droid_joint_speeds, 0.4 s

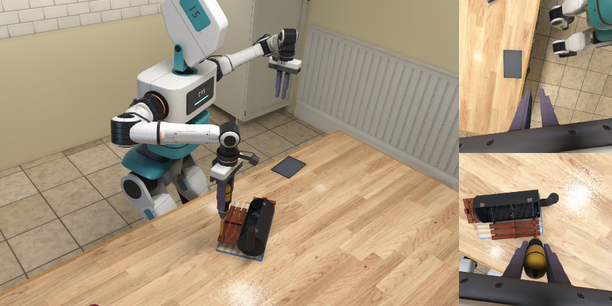R joints 128 59 -122 95 -71 90 31, 460 -358 195, -1 0 -100, 0 -100 0, 36. L joints 114 60 -79 109 -66 115 -35, 373 290 298, 0 -1 -100, -100 0 0, 17. Torso joints 281. Base. Camera 935 -1310 1094, -37 75 -55, 88 48 6

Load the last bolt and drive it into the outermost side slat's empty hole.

[-0.02, -0.01, 0.00, 0.00, -0.01, -0.02, 0.01, 0.80, 0.00, 0.00, 0.00, 0.00, 0.00, 0.00, 0.00, 0.87, 0.000, 0.000, 0.000, 0.000]
